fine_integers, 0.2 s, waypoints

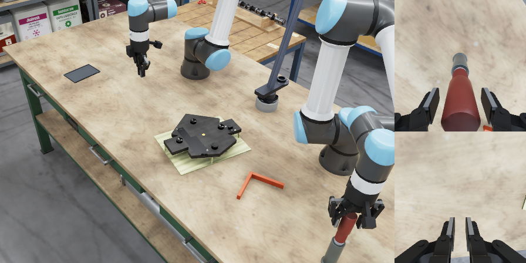R 439 -342 189, 0 0 -100, 16 99 0, 15. L 466 649 205, 1 0 -100, 72 -70 1, 58. Camera 1241 849 1063, -53 -55 -64, -74 67 4
43856,-34227,18942,2455,31320,-55,1500,46649,64929,20519,28885,12235,62,5802

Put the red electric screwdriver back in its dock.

43847,-34233,18946,2454,31317,-50,1500,46715,64846,21420,28886,12237,66,5801
